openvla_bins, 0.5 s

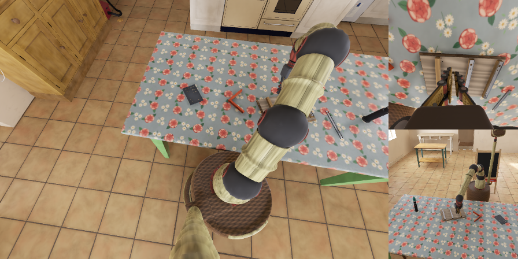R 544 -234 940, 8 61 79, 95 -29 12, 5. Base. Camera 1623, 0 -40 -92

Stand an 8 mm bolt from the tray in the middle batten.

172 127 147 172 125 148 11 128 128 128
